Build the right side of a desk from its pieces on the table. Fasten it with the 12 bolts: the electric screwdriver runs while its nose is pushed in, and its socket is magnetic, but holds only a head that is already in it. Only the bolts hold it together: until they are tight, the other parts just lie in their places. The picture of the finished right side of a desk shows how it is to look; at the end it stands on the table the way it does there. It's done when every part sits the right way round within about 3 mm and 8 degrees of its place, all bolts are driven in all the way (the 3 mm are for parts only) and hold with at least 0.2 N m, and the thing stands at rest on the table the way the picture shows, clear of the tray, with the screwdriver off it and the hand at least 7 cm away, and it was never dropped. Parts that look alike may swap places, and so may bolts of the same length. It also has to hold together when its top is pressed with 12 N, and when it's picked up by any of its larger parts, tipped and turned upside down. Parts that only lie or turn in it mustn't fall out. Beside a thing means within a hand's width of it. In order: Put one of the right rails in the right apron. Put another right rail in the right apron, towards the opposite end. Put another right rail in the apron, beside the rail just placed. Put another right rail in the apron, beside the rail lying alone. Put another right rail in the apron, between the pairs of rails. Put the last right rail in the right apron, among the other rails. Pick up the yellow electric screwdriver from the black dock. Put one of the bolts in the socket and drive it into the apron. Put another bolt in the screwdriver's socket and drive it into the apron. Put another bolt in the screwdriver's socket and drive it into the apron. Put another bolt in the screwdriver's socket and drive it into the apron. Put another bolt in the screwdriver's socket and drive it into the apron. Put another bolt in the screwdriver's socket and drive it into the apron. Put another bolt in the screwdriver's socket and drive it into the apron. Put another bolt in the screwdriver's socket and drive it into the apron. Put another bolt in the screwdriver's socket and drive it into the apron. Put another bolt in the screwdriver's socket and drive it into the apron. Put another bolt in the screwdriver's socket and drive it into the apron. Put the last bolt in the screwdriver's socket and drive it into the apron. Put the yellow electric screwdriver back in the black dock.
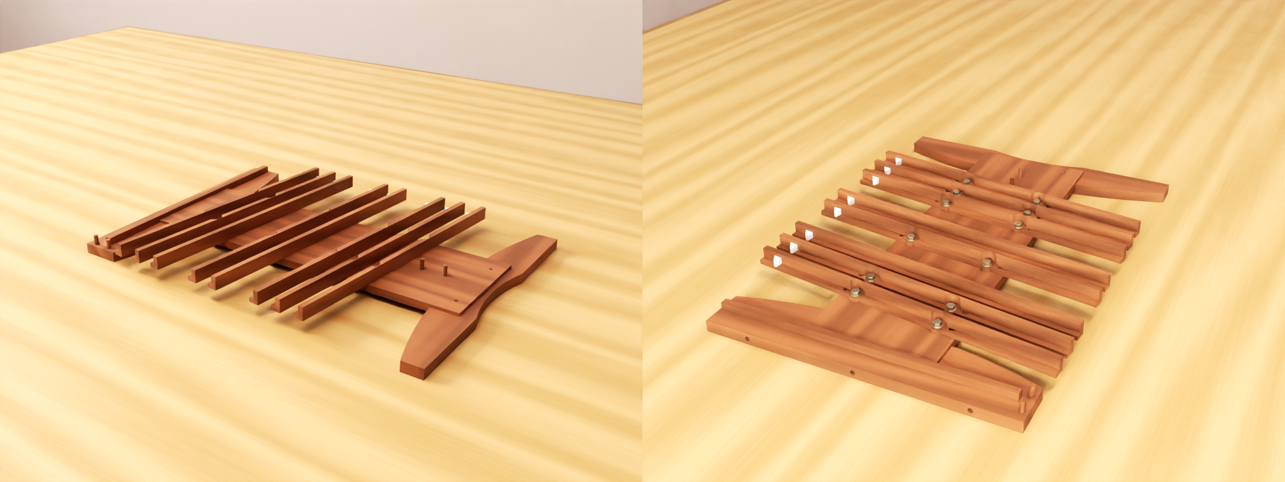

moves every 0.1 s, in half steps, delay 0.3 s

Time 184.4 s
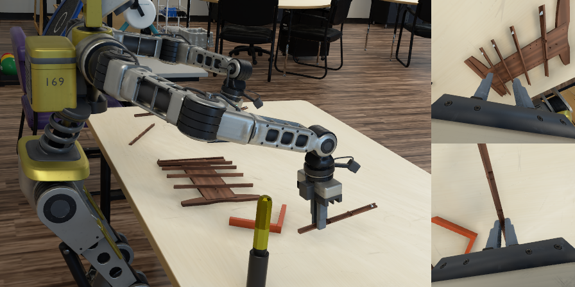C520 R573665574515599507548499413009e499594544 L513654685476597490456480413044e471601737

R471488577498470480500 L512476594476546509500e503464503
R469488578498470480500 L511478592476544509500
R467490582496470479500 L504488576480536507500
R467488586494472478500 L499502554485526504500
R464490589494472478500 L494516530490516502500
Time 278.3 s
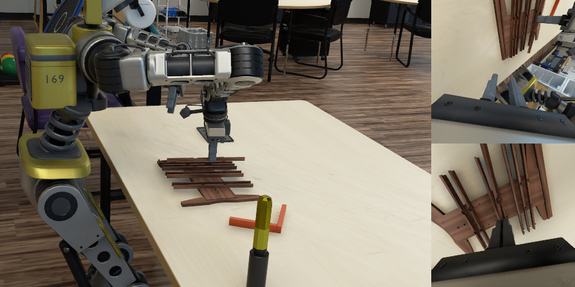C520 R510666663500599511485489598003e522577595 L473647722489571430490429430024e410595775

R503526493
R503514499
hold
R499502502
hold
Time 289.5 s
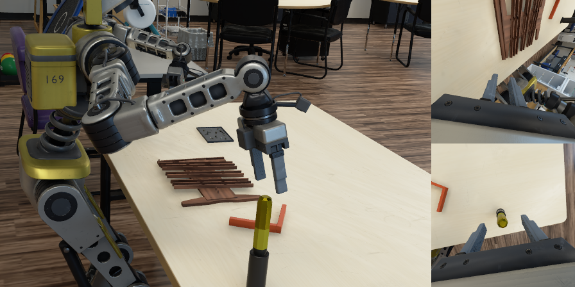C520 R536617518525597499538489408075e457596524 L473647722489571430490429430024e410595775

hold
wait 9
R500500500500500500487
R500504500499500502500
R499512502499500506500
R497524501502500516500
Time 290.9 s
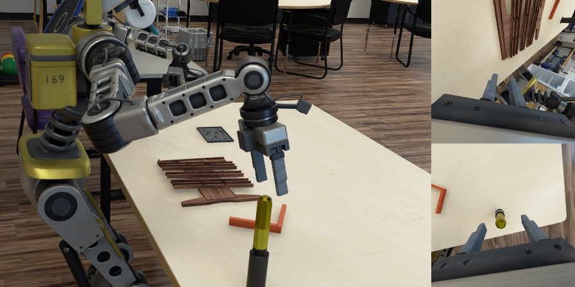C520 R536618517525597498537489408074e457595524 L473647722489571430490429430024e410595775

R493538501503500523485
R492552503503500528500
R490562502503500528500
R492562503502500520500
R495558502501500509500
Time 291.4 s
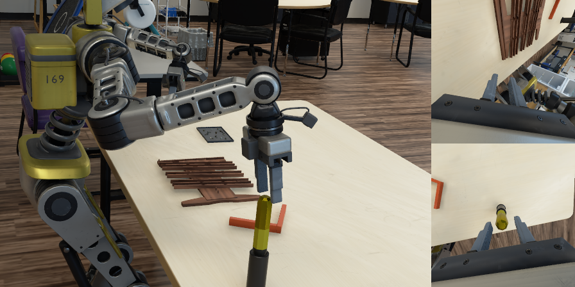C520 R535624517512599500538495407047e459594524 L473647722489571430490429430024e410595775

R499546502501500503500
R500534500
R503520499
R501510498
R500504500
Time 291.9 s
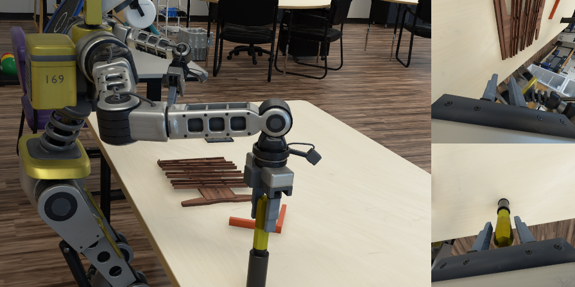C520 R534639518500600501538501407047e462592525 L473647722489571430490429430024e410595775

hold
hold
R500498500500500500460
R500498500500500500460
R500500500500500500460
R500500500500500500490
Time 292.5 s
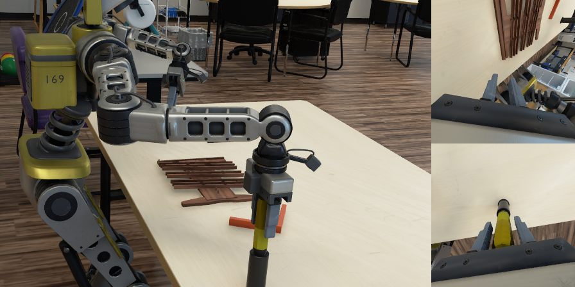C520 R534641518500600501538501407047e462592525 L473647722489571430490429430024e410595775

R500500500500500500490e502508501
R500500500500500500490 Le502492501
hold
hold
hold
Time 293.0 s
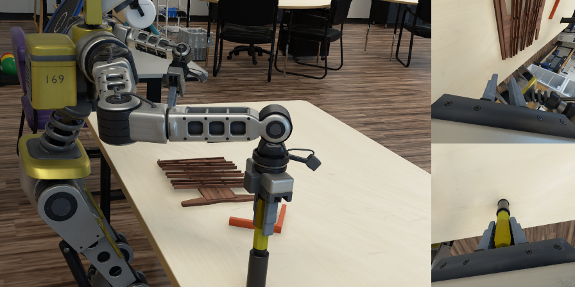C520 R534641518500600501538501407031e462592525 L473647722489571430490429430024e410595775

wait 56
L500500500500500500485
R500498500 L506504507506496502500
R500492500 L517508516513490506500
R500480500 L531518533528478512500
R499466502 L546528550540464517500
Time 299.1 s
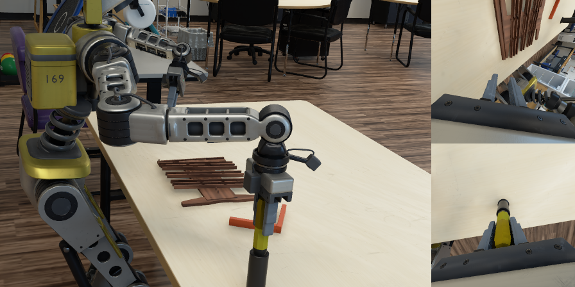C520 R534641518500600501538501407031e462592525 L473647722489571430490429430016e410594775

R497454501499500497500 L561534565551450518500
R491446501499500493500 L573538573556442516500
R480446502498500484500e468518497 L578538577558438512500
R470448504497500477500 L578536577557434505500
R461452505497500471500e425522498 L571534574553436499500
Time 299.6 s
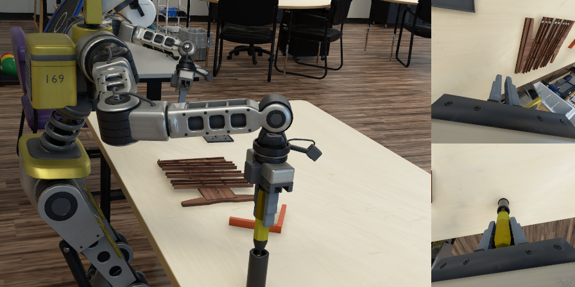C520 R534635518501600501538500407031e462592525 L483653732495587451518453414008e416593775

R454454506497500466500 L563534566546442494500
R453456508497500466500 L548530551536456492500
R460462507496500468500 L531526535525472493500
R470472504497500477500 L516518518513486495500
R481480503497500486500 L504508506503494497500
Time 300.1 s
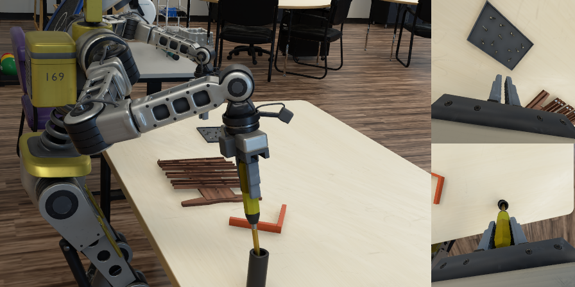C520 R525621519524597498537489408031e446598524 L503662752506600498568495427008e431591771

R492490503501500494500 L499504502
R497496501501500498500
hold
hold
hold
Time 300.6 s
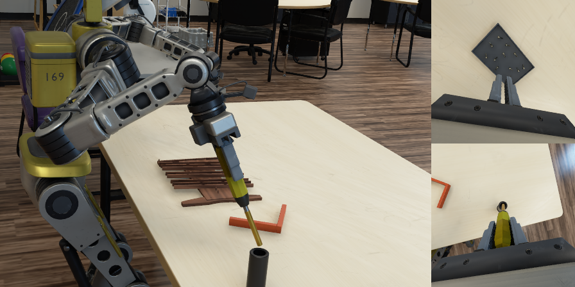C520 R518615520541591496534481408031e434604527 L507666757509599510578500437008e435592770

hold
hold
hold
hold
L500500500
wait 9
L503502503497490501500
L508506506495476502500
L515512511490452502500
L520516515486430503500
L523520518487424505500
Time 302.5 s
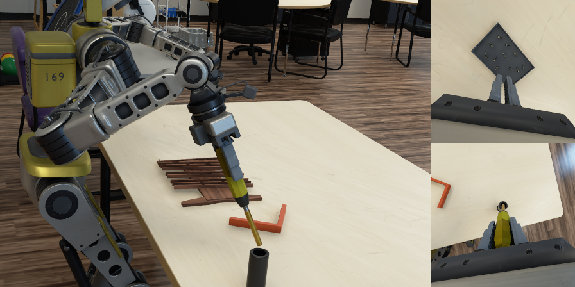C520 R518615520541591496534481408031e434604527 L507666757508599510580499439008e435592770

L521524518489432506500
L515520511492454503500
L507516505497476503500
L504508502
hold
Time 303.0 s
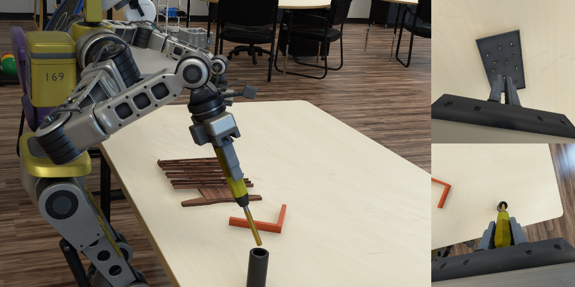C520 R518615520541591496534481408031e434604527 L512671761501600502600499492008e442596766

hold
hold
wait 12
L499504502
L499508506498500499500
L500514511496500498500
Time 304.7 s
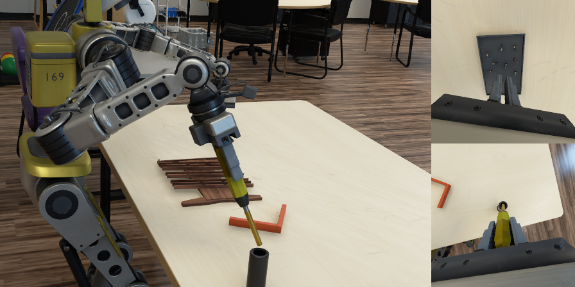C520 R518615520541591496534481408031e434604527 L513673762499600500600500503008e444598764

L501520513496498498500
L501522513
L501522509497500501500
L499518506
L501512503
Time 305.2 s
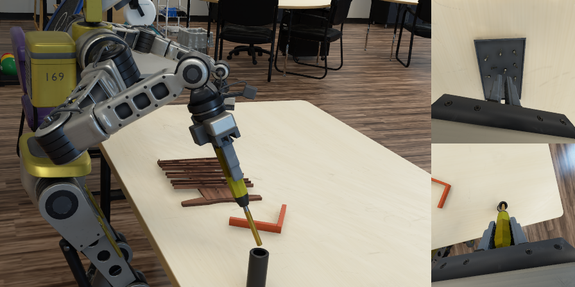C520 R518615520541591496534481408031e434604527 L513677764500600498600500504008e444599764

L502506501
L500504500
hold
hold
L499504502498500499492
hold
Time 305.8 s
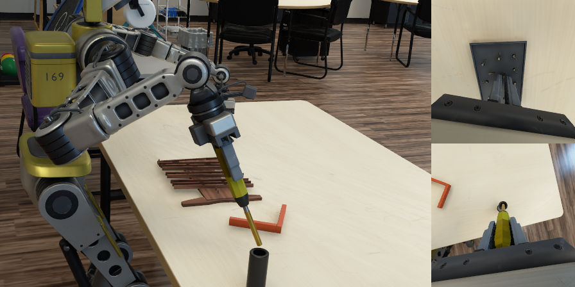C520 R518615520541591496534481408031e434604527 L513680765500600497600500504008e445601763

L497504501500500500500
L498504499
hold
hold
hold
hold
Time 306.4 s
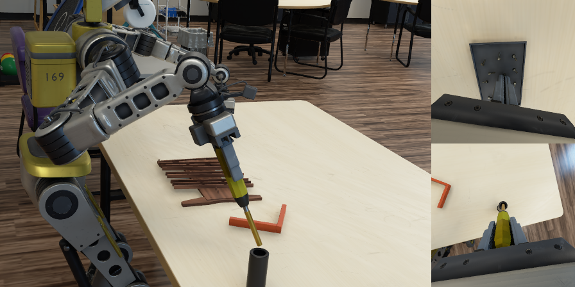C520 R518615520541591496534481408031e434604527 L513680765500600497600500504001e445601763

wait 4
R499498502
R500498511 L498500499
R499500522502500501500 L497494497
R499504543505498504500e495488496 L495482491498506499500
R498508566510498507500 L494472484496512498500e488482512
R498508586511498509500 L491472475494528498500
R499508600513498510500 L492476468492546494500
R499510604513498510500 L491486461488562488500
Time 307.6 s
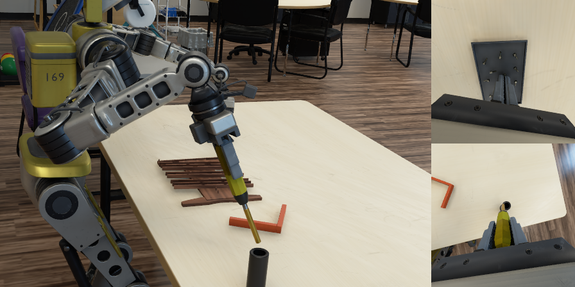C520 R518616525540592498534483408031e434603527 L513678764500600496600500502001e444601764

R500508607513496510500 L490492459487574486500
R501510605514496513500e543486492 L488498458487580484500
R502512603514498513500 L490498457487582479500
R500510602513498510500 L488496458489582476500
R496510605513498510500e556484496 L486496457490580474500
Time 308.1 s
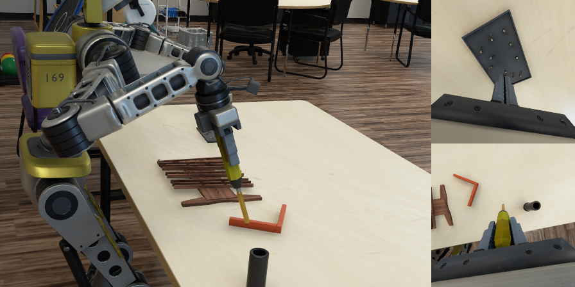C520 R518619551531595509537497407031e439599525 L510673755504599487590491457001e439598767

R497510608513498510500 L488494458490578472500e476508509
R499510608514496513500 L488496456491578470500
R498508606514496513500 L490494459493578466500
R499510604512498512500 L488496458493578465500
R499510604513498510500 L490494459495576461500
